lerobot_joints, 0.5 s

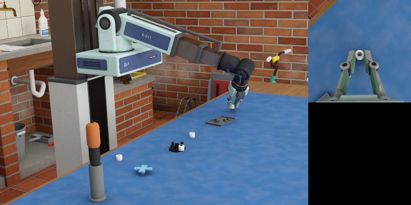R joints -10 71 86 65 30 -95 51, 523 198 791, -43 43 -79, 71 70 0, 19. Torso joints 677. Base. Camera 1461 -1806 1379, -54 80 -25, 83 55 -4
{"j1.pos": -9.6, "j2.pos": 71.5, "j3.pos": 85.7, "j4.pos": 64.8, "j5.pos": 30.0, "j6.pos": -94.8, "j7.pos": 51.3, "grip.pos": 20, "t1.pos": 676.6, "forward.pos": 0.0, "left.pos": 0.0, "turn_left.pos": 0.0}

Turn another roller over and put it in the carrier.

{"j1.pos": -25.1, "j2.pos": 74.0, "j3.pos": 42.8, "j4.pos": 22.4, "j5.pos": -4.1, "j6.pos": -73.2, "j7.pos": 71.8, "grip.pos": 9, "t1.pos": 676.6, "forward.pos": 0.0, "left.pos": 0.0, "turn_left.pos": 0.0}
